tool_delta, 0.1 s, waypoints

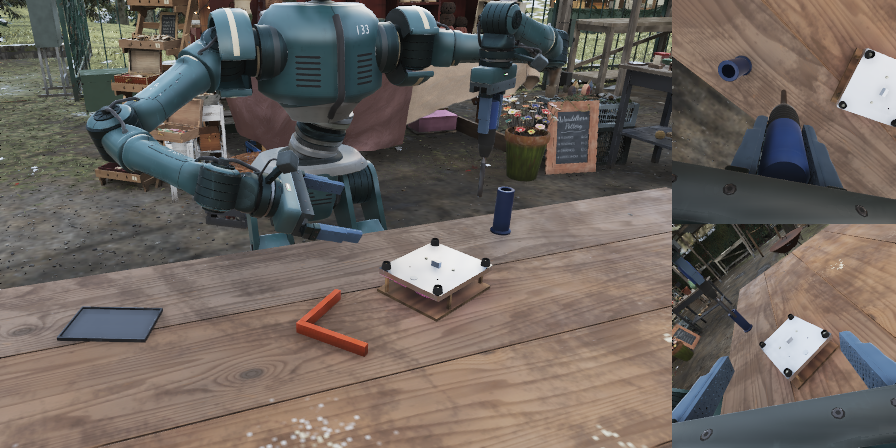R 15 348 835, 89 31 32, 22 32 -92, 110. L 318 281 1137, 0 100 -1, -65 0 -76, 34. Base. Camera 557, 0 41 91, 100 0 0

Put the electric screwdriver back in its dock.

R500500499 L509419490500500498466 B500500500
